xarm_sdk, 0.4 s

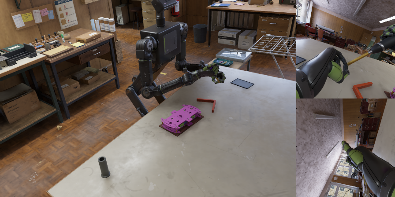R 508 -73 1085, 26 72 65, 96 -25 -11, 0, tips 65 95 80, 22 41 73, 5 40 73, -12 38 72, -28 41 73. L 497 16 873, 53 -76 -38, -84 -40 -37, 0, tips 18 -40 106, 19 -53 107, 7 -45 63, -10 -43 56, -22 -42 51. Base. Camera 1198 -1470 1759, -59 62 -52, 76 64 -9
right.set_servo_cartesian([507.6, -73.5, 1084.6, -10.0, -49.0, -97.1])
right.set_gripper_position(0)
right.move_thumb(65.5, 95.2, 79.8)
right.move_index(21.9, 41.3, 73.2)
right.move_middle(5.1, 39.6, 72.8)
right.move_ring(-11.7, 37.7, 71.7)
right.move_little(-27.9, 40.6, 72.7)
left.set_servo_cartesian([496.9, 16.3, 873.3, -136.2, -58.0, -103.6])
left.set_gripper_position(0)
left.move_thumb(18.2, -40.5, 105.5)
left.move_index(19.3, -53.1, 107.1)
left.move_middle(6.7, -44.6, 63.0)
left.move_ring(-10.0, -43.1, 56.0)
left.move_little(-21.8, -42.0, 50.9)
base.move(0.0, 0.0, 0.0)

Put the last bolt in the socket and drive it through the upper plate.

right.set_servo_cartesian([507.9, -72.7, 1084.9, -10.2, -49.1, -96.8])
right.move_thumb(64.9, 95.5, 79.3)
right.move_index(22.5, 43.0, 69.0)
right.move_middle(5.3, 41.5, 68.5)
right.move_ring(-12.0, 39.0, 68.2)
right.move_little(-28.2, 41.3, 71.3)
left.set_servo_cartesian([496.8, 15.3, 872.2, -144.1, -59.1, -101.7])
left.move_thumb(18.8, -45.4, 102.9)
left.move_index(20.0, -48.5, 104.8)
left.move_ring(-10.1, -43.0, 55.8)
left.move_little(-21.4, -41.7, 51.4)
